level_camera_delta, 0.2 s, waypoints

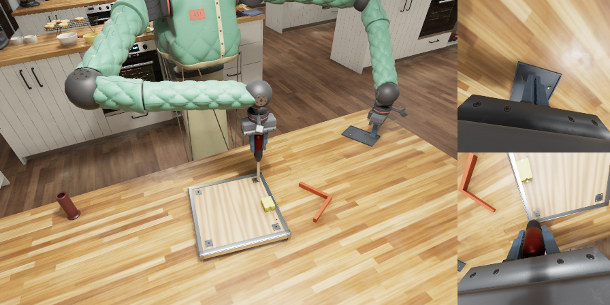R 63 618 777, 0 100 0, -98 0 -20, 32. L 618 792 1047, 0 100 0, -65 0 -76, 2. Base. Camera 821, -4 63 77, 100 7 0

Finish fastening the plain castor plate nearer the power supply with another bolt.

R500499500500500500468 L500485500500500500498 B500500500
